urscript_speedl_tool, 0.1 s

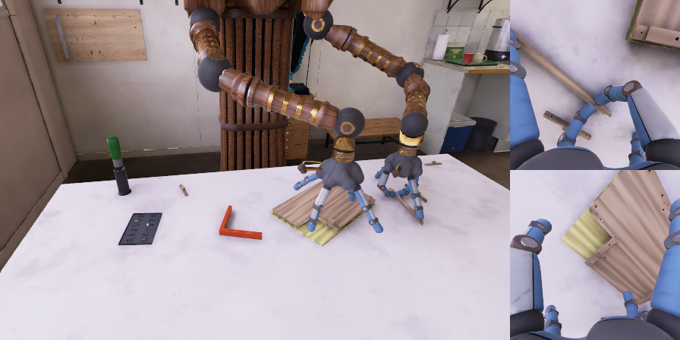R 249 556 765, 0 100 1, 72 -1 70, 195, tips 0 -110 179, 146 0 157, 0 109 179, -143 0 160. L 531 627 955, 1 100 -1, -99 0 -13, 3, tips 0 11 162, 148 0 155, 0 -12 162, -137 0 165. Base. Camera 629, 1 48 88, 100 -1 0

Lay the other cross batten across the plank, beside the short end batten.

speedl(in_tool([0.005, -0.001, -0.006, 0.00, 0.00, 0.00]), a=5) # right
rq_move(1) # right
set_thumb([0.000, 0.020, 0.000]) # right
set_index([0.000, 0.000, 0.000]) # right
set_middle([0.000, -0.012, 0.001]) # right
set_ring([0.000, 0.000, 0.000]) # right
speedl(in_tool([0.000, 0.000, 0.000, 0.00, 0.00, 0.00]), a=5) # left
rq_move(255) # left
set_thumb([0.000, 0.000, 0.000]) # left
set_index([0.000, 0.000, 0.000]) # left
set_middle([0.000, 0.000, 0.000]) # left
set_ring([0.000, 0.000, 0.000]) # left
set_base([0.000, 0.000, 0.00])
